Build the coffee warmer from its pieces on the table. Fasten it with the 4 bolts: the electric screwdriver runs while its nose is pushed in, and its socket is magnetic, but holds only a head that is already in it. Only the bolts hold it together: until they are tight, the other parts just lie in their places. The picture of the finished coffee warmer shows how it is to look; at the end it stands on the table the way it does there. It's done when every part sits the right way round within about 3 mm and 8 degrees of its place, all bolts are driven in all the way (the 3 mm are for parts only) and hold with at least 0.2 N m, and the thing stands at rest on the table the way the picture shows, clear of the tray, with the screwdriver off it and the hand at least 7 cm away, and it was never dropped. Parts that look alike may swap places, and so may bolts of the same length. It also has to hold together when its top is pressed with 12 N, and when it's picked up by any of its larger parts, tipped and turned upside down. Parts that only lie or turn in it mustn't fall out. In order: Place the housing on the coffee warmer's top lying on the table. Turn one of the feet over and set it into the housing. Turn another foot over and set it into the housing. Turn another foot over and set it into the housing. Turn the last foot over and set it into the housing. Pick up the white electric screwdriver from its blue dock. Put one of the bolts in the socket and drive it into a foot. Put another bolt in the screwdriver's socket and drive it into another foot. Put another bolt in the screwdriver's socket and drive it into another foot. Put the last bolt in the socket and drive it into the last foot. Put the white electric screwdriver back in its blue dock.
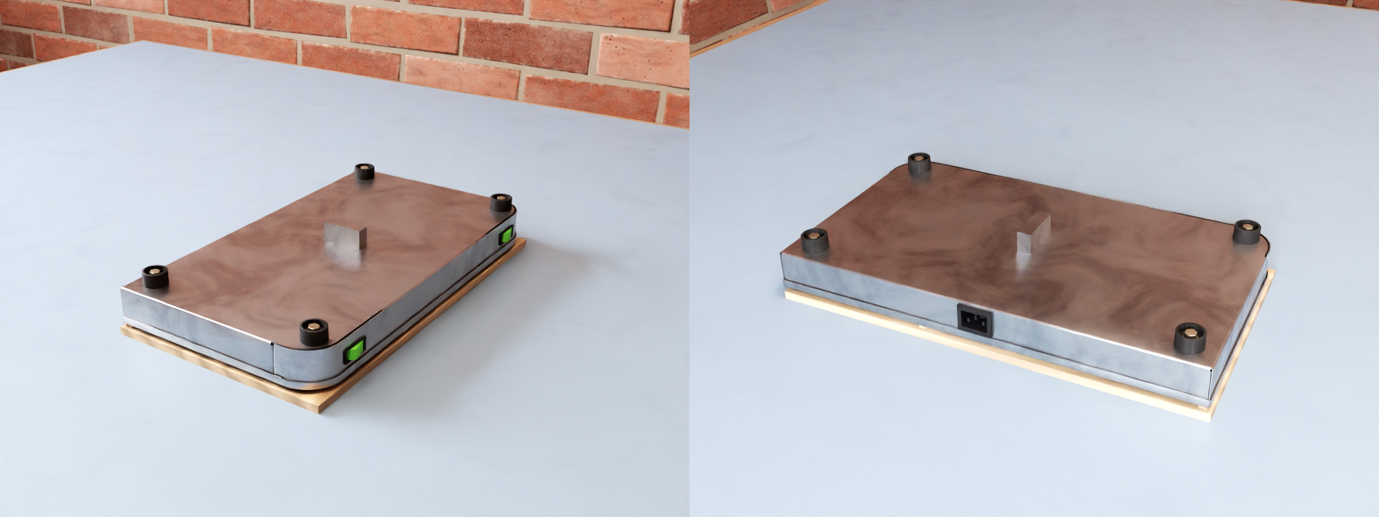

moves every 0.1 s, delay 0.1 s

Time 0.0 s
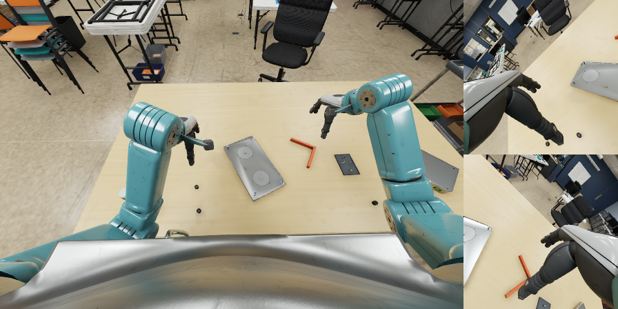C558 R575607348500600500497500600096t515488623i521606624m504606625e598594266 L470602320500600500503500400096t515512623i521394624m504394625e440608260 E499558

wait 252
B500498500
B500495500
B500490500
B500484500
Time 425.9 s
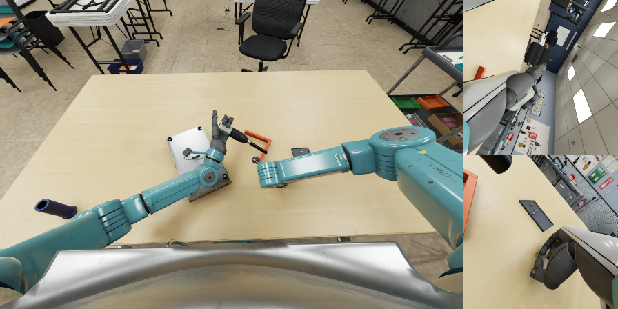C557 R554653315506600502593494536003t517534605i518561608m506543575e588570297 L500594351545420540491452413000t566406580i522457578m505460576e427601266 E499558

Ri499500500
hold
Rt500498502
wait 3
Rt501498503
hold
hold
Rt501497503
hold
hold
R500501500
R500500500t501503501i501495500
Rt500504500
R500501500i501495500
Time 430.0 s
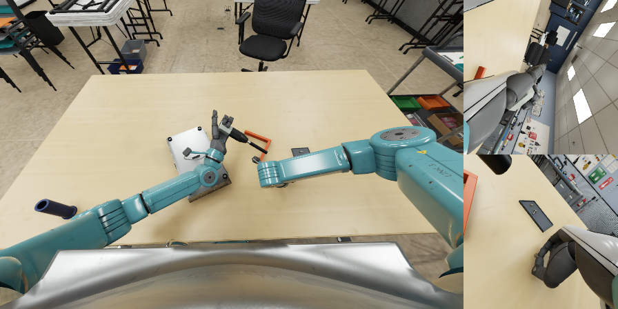C558 R555656312506600502594494534000t518538605i519552608m506545562e589573293 L501597349546420539490452413000t566406580i522457578m505460576e427604265 E499558

hold
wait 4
Rt500504499
hold
hold
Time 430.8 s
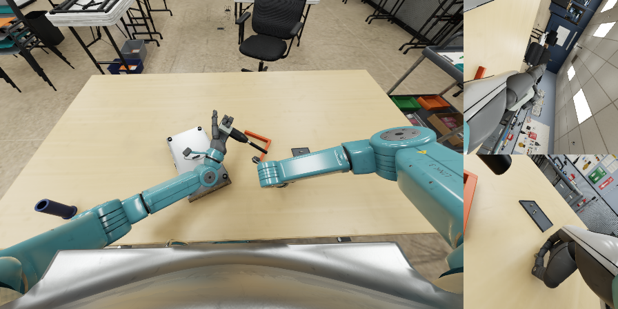C558 R555656312506600502594494534000t518538606i520552608m506545562e589573293 L501597349546420539490452413000t566406580i522457578m505460576e427604265 E499558

hold
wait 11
Rt501505498i501494497m500500501
Rt501508496i501491495
R500499499t501509495i501491494
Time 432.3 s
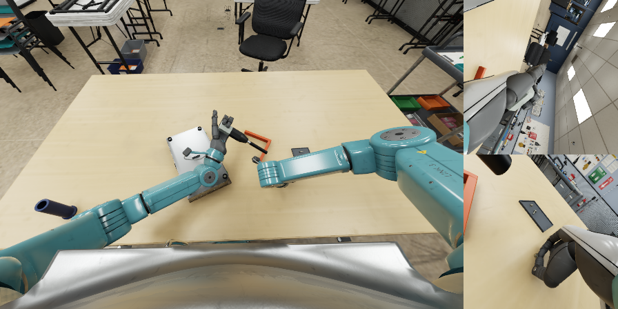C558 R555656312506600502594494534000t518538606i520552608m506545563e589573293 L501597349546420539490452413000t566406580i522457578m505460576e427604265 E499558

R500498500t501510495i501490494
R500496500
R501493501m500500499
R501490501500499501500
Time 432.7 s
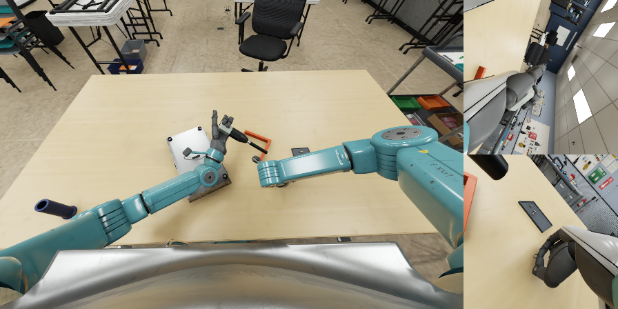C558 R555655312506600502594494534000t517539606i520551608m506545563e589573293 L501597348546420539490452413000t566406580i522457578m505460576e427604265 E499558

R501487502499498502500e507488503
R501485503498498503500
R500483505498497505500
R500482505497496507500
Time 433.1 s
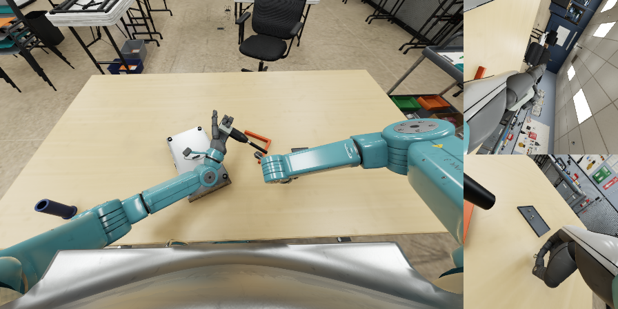C558 R555649313502600501593498537000t517539606i519551608m506545562e592569294 L501597349546420539490452413000t566406580i522457578m505460576e427604265 E499558

R501481505497495508500
R502482505497494509500
R502485505496492511500
R502487504496491512500t503509495
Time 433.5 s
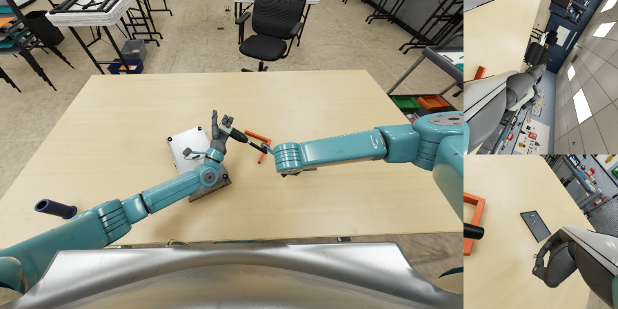C558 R555641315490599496589511544000t517539606i519551608m506545562e600562292 L501597349546420539490452413000t566406580i522457578m505460576e427604265 E499558

R502490503497490512500
R502493503497490512500i502491493
R501495502498489512500e520488486
R500496501499489512500
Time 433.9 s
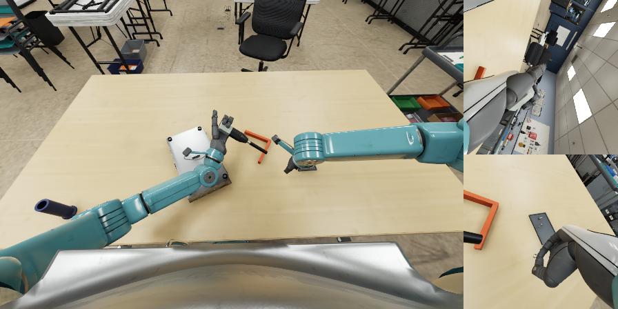C558 R555638316474596489578528555000t518539606i519551608m506545562e610557287 L501597349546420539490452413000t566406580i522457578m505460576e427604265 E499558

R500498501501489511500
R500499501502489511500
R499500500503489511500
R499499500504489511500
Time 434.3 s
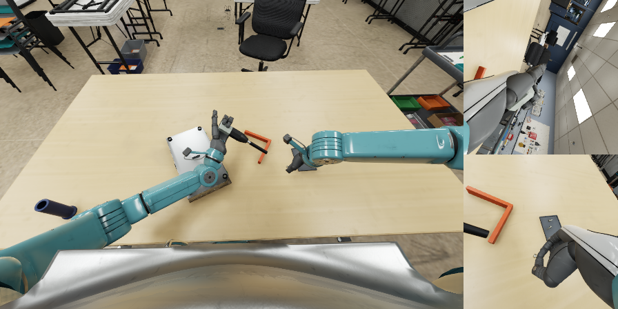C558 R555636316461591485563539568000t518539606i519551608m506545562e618553280 L501597348546420539490452413000t566406580i522457578m505460576e427604265 E499558

R499499500505489511500
R500499500506490511500
R500499499508490510500
R500499498509491510500
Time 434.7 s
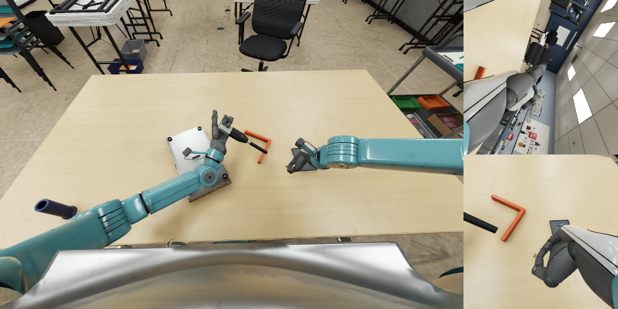C558 R554636317450585485545541579000t518539606i519551608m506545562e623553273 L501597348546420539490452413000t566406580i522457578m505460576e427604265 E499558

R500499497508492509500
R500498497508493508500
R499499497507494507500
R498499498507495507500
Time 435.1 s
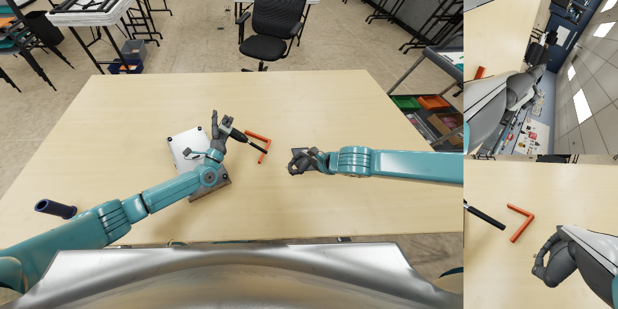C558 R553635315441580488530535589000t518538606i519551608m506545562e628553265 L501597348546420539490452413000t566406580i522457578m505460576e427604265 E499558

R497499499506496505500
R497499500504497504500
R497498500503498503500
R497499500502499502500
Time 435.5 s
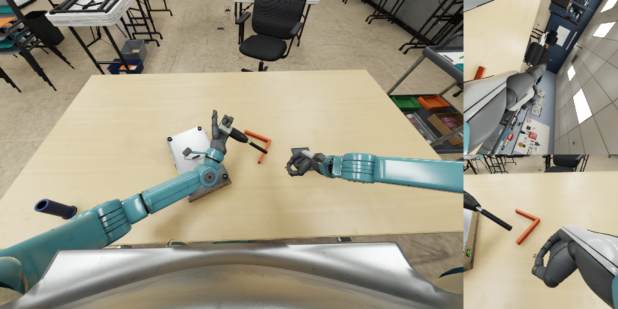C558 R552634315436576490523531593000t518538606i519551608m506545562e629554262 L501597349546420539490452413000t566406580i522457578m505460576e427604265 E499558

R497499500
R497499501
hold
hold
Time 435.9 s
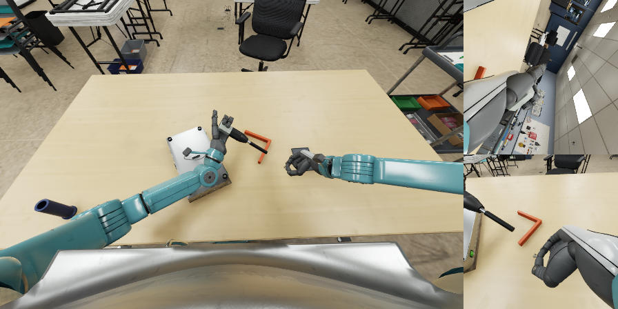C558 R550634315435576491522530593000t518538606i519551608m506545562e629554262 L501597348546420539490452413000t566406580i522457578m505460576e427604265 E499558

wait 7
Rt501509496
hold
L502498497
L505497493
L510496487499501500500
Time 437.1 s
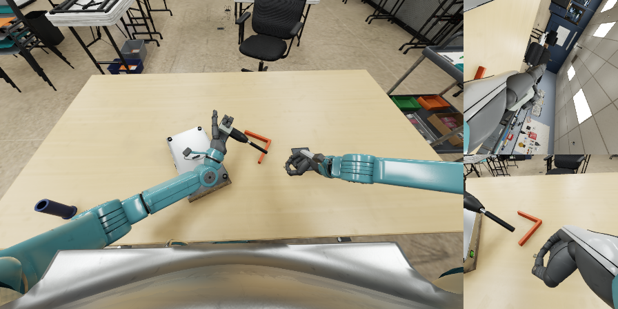C558 R550634316435576491522530593000t518539606i519551608m506545562e629554262 L502597348546420539490452413000t566406580i522457578m505460576e427604265 E499558

L516495483
L519497481499501499500
L520498482
L518501485500501499500
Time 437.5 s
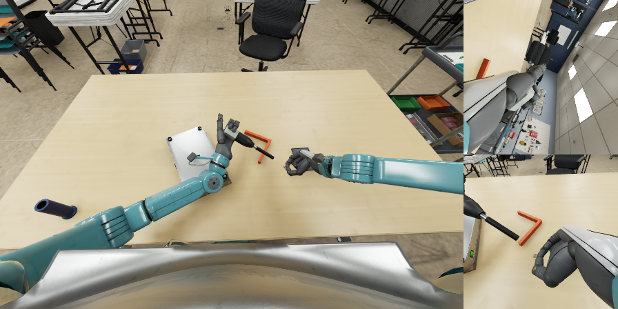C558 R550634316435576491522530593000t518539606i519551608m506545562e629554262 L507596342546421539489451414000t566406580i522457578m505460576e429606261 E499558

L514503491500501500500
L510504495
L507502497
L504501498
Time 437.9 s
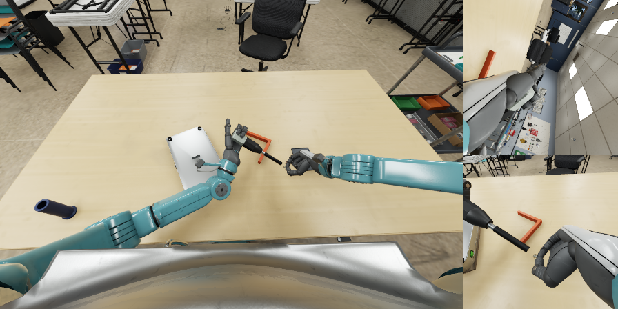C558 R550634316435576491522530593000t518539606i519551608m506545562e629554262 L513597337547420539488451414000t566406580i522457578m505460576e433608259 E499558

hold
hold
R500499500
hold
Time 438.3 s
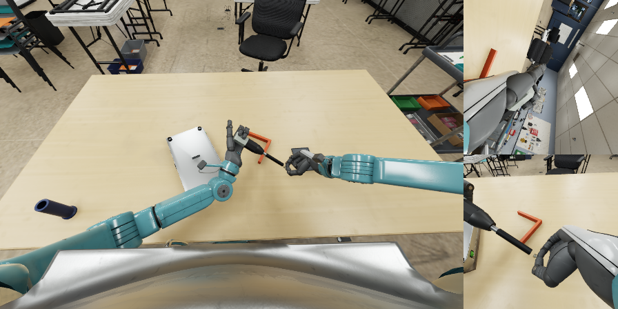C558 R550634316435576491522530593000t518539606i519551608m506545562e629554262 L514597337547420539488451414000t566406580i522457578m505460576e434608259 E499558

hold
Ri502490493
hold
hold
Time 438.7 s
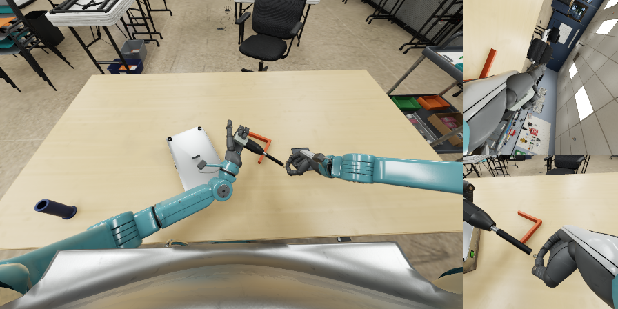C558 R550634316435576491522530593000t518539606i519551608m506545562e629554262 L514597337547420538488451414000t566406580i522457578m505460576e434608259 E499558

hold
hold
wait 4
R500500500502500499500
R500499499503501498500
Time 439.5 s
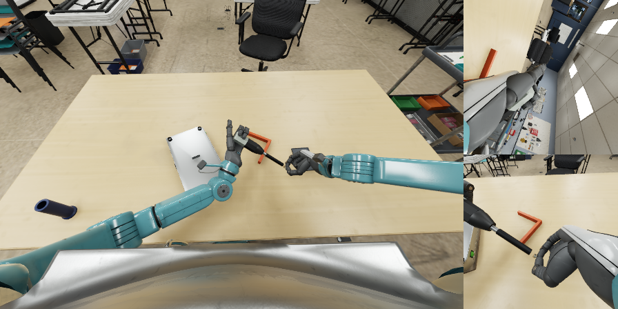C558 R550634316435576491522529593000t518539606i520551608m506545562e629554262 L514597337547420538488451414000t566406580i522457578m505460576e434608259 E499558

R500499499506503497500
R499499499509505496500
R499498499511505496500
R499497499512506495500
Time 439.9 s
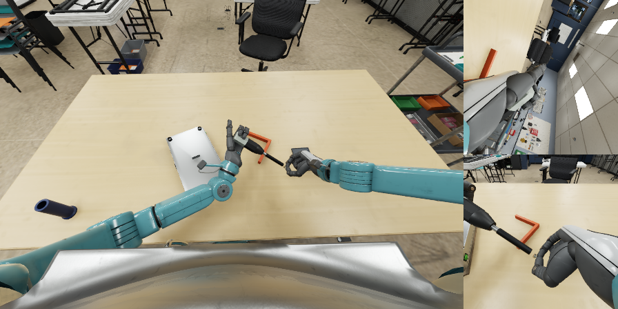C558 R550633316439579502528519594000t518539606i520551608m506545562e629557260 L514597337547420538488451414000t566406580i522457578m505460576e434608259 E499558

R500498499513506495500
R499499499513506495500e496512500
R499499499512506495500
R499498500512506495500
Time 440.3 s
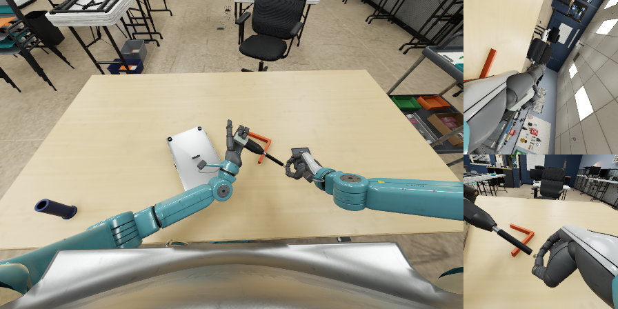C558 R551633316446581522536499593000t518539606i520551608m506545562e628562258 L514597337547420538488451414000t566406580i522457578m505460576e434608259 E499558

R500499500509505496500
R499499499506503498500
R500499499504502499500
hold
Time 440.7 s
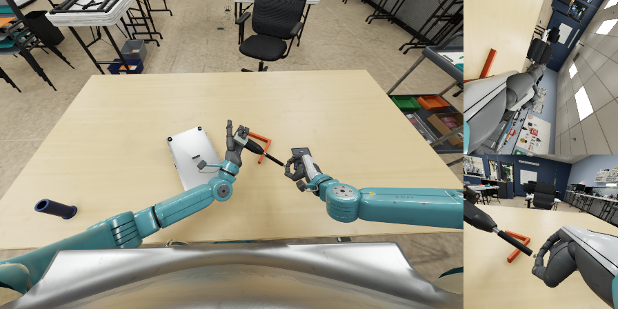C558 R551632316452581534542486590000t518539606i520551608m506545562e626566259 L514598337547420538488451414000t566406580i522457578m505460576e434608259 E499558

hold
hold
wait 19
R499500500500500499500
R499500500499500499500
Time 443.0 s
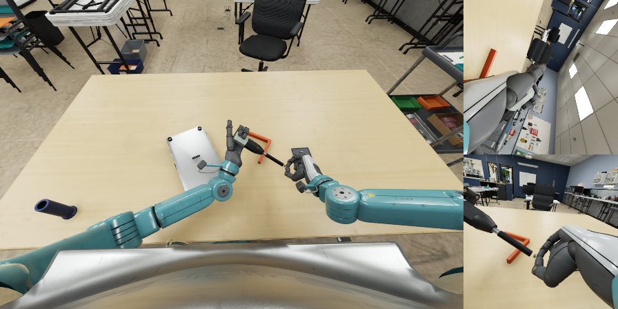C558 R551632317452580536542485590000t518539606i520551608m506545562e626567259 L514598337547420538488451414000t566406580i522457578m505460576e434608259 E499558

R498499501499500498500
hold
R498499500
R499499500
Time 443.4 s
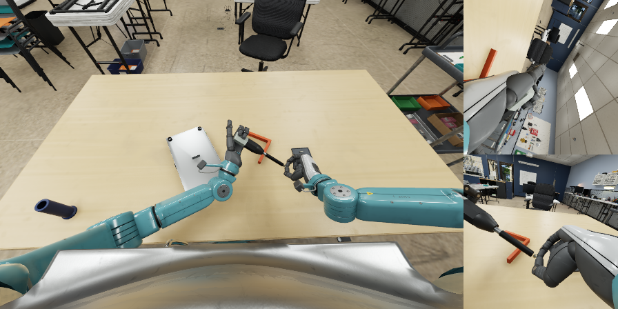C558 R550632317454582535542485590000t518539606i520551608m506545562e626567260 L514598337547420539488451414000t566406580i522457578m505460576e434608259 E499558

R499499500
R499499501
R499499501499500500500i502490492
R499499501498499500500
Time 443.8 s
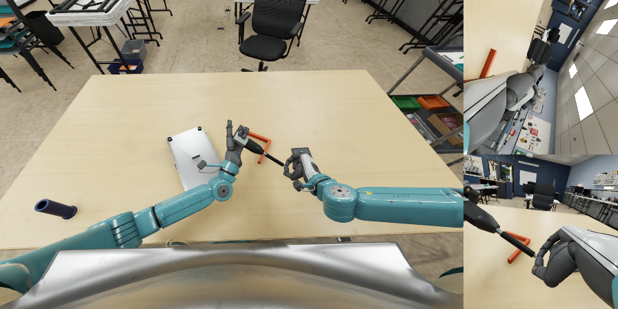C558 R550632317454582535542486590000t518539606i520551608m506545562e625567260 L514598337547420538488451414000t566406580i522457578m505460576e434608259 E499558

R499499501496498501500
R499500501494497502500
R499500501493497503500
R500500501492496503500
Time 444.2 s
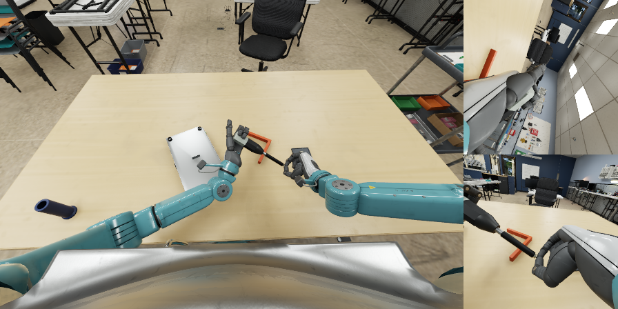C558 R549632317451583528539492592000t518539606i519551608m506545562e626566260 L514597337547420538488451414000t566406580i522457578m505460576e434608259 E499558

R500500500491496504500
R500499500491496504500
R500499500491495503500
R499499501491495503500
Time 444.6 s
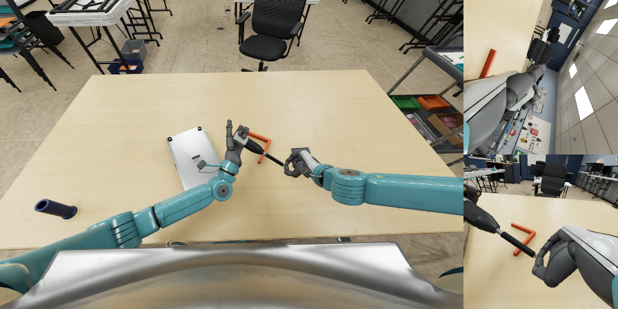C558 R549632317446583514534506594000t518539606i519551608m506545562e628561260 L514597337547421538488451414000t566406580i522457578m505460576e433608259 E499558

R499500501491496503500
R499500501491496504500
R500500501491495504500e500489507
R500499501491495503500
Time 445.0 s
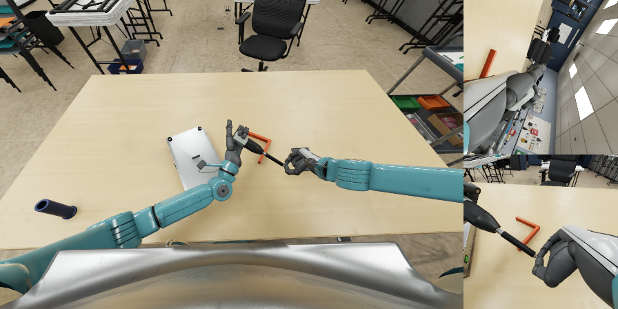C558 R549632316441581500527520594000t518539606i519551608m506545562e628558261 L514597337547421538488451414000t566406580i522457578m505460576e433608259 E499558

R500500501491496503500t502508496
R499500501491496503500
R499500501491496503500
R499500501491495504500
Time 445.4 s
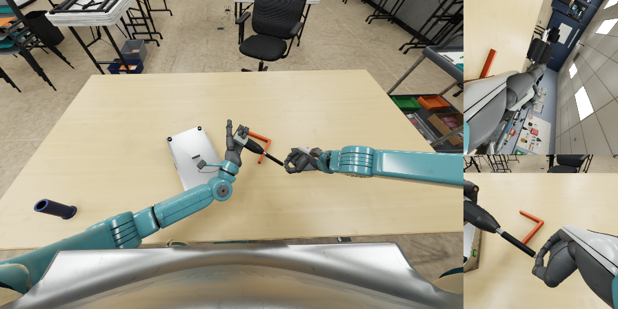C558 R549631316438577486520533592000t518539606i519551608m506545562e628553264 L514597337547421538488451414000t566406580i522457578m505460576e433608259 E499558

R499500501491495504500
R500500501491496503500
R500500501491496503500
R499500501491495503500
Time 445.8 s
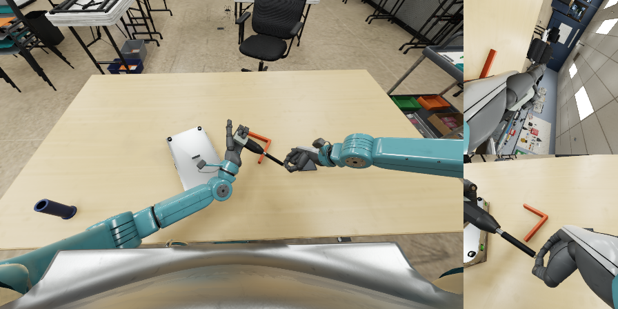C558 R549631316435570472512546588000t518539606i519551608m506545562e627550268 L514597337547421538488451414000t566406580i522457578m505460576e433608259 E499558

R499500501491495503500
R499501500491495503500
R499501500491496503500
R499500501491496503500
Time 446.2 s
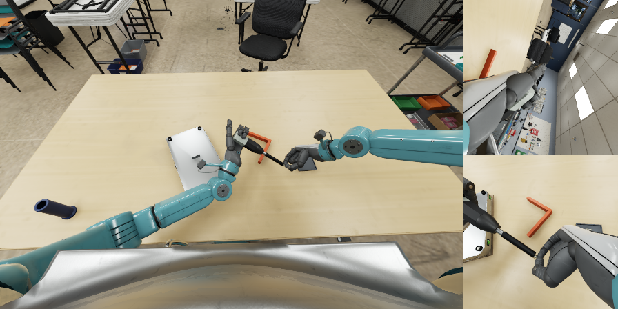C558 R549631316434563459504557582000t518539606i519551608m506545562e625548272 L514597337547421538488451414000t566406580i522457578m505460576e433608259 E499558

R500500501490495503500
R499500500490495504500
R499501499491495504500
R499501499491495503500
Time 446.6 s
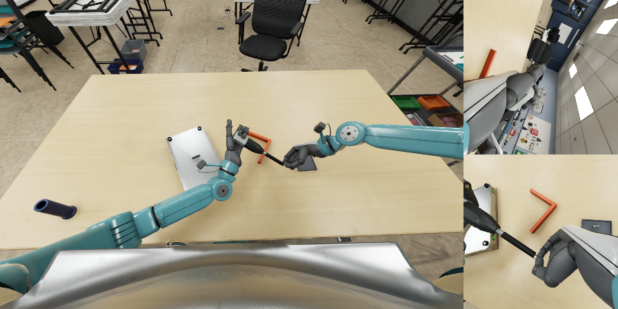C558 R549631316433553448496568574000t518539606i519551608m506545562e623551275 L514597337547421538488451414000t566406580i522457578m505460576e433608259 E499558

R499501500491495503500
R499500500491496503500e490505511
R499501500491495503500
R499500500491495503500
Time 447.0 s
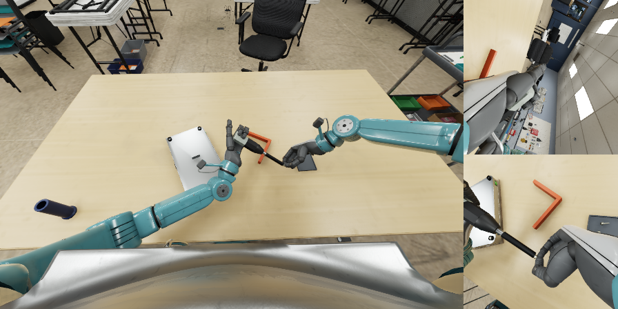C558 R549631315435543438488576564000t518539606i519551608m506545562e619554278 L514597337547421538488451414000t566406580i522457578m505460576e433608259 E499558

R499500499490495504500
R499500499490496504500
R499501499491496503500 Li500500494
R499501500492496502500
